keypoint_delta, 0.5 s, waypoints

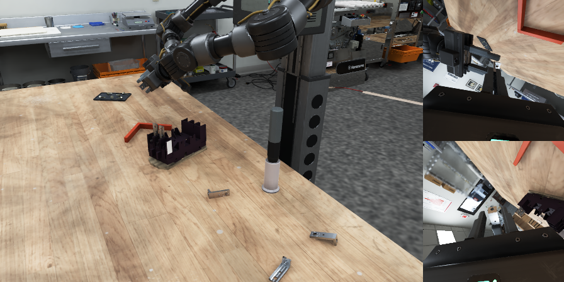R -233 366 1180, -40 26 -88, 61 79 -5, 34. L -213 346 1149, -54 47 70, -58 40 -71, 4. Base. Camera 540, 0 44 90, 100 1 0

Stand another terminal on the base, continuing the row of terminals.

R510490540500500500500500500 L502497497503500501497504495
